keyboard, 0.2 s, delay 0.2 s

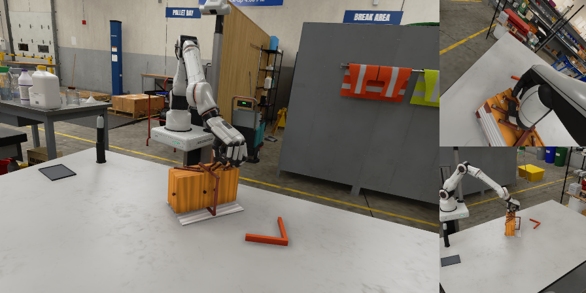R 65 352 886, 0 100 0, 90 0 -44, 2, tips 24 50 155, 26 84 157, 9 61 105, -14 57 94, -31 56 84. Base. Camera 503, 3 30 95, 100 -10 0

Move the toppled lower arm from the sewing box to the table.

> f1
